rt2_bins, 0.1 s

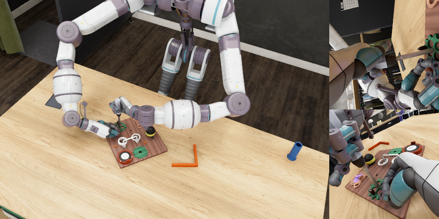R 590 -116 778, -75 32 -58, 39 92 0, 0, tips 25 51 132, 28 65 135, 9 54 84. L 605 -163 909, 46 -82 -35, 85 52 -11, 0, tips 84 -118 98, 31 -42 82, 7 -44 70. Base. Camera 1550 543 2149, -64 -26 -72, -43 90 5

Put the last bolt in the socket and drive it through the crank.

0 128 128 128 128 128 128 255 128 128 128 128 128 128 128 128 128 128 128 128 128 128 128 255 128 128 128 128 128 128 128 128 128 128 128 128
